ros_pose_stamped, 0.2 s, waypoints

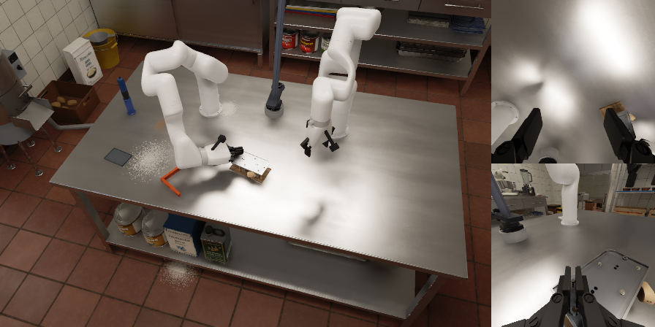R 382 -77 840, -58 80 -17, 81 59 0, 6. L 400 271 971, 0 0 -100, 77 -64 0, 84. Camera 1519 353 2156, -62 -22 -76, -28 96 -4
right_pose: {position: {x: 0.3824, y: -0.0774, z: 0.8404}, orientation: {x: -0.347, y: -0.682, z: -0.294, w: 0.573}}
right_gripper: {position: 0.0062}
left_pose: {position: {x: 0.3998, y: 0.2713, z: 0.9710}, orientation: {x: -0.907, y: -0.422, z: -0.001, w: 0.001}}
left_gripper: {position: 0.0844}

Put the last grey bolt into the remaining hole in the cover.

right_pose: {position: {x: 0.3825, y: -0.0768, z: 0.8373}, orientation: {x: -0.346, y: -0.682, z: -0.294, w: 0.574}}
right_gripper: {position: 0.0003}
left_pose: {position: {x: 0.3999, y: 0.2711, z: 0.9709}, orientation: {x: -0.907, y: -0.422, z: -0.001, w: 0.001}}
